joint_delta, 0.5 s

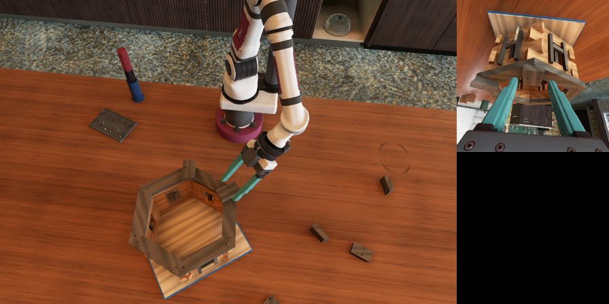R joints -28 12 128 -71 59 107, 351 12 195, 37 -52 -77, 81 58 -1, 52. Camera 707 46 936, -53 -6 -85, -12 99 0

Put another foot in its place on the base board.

R351575409536593520528
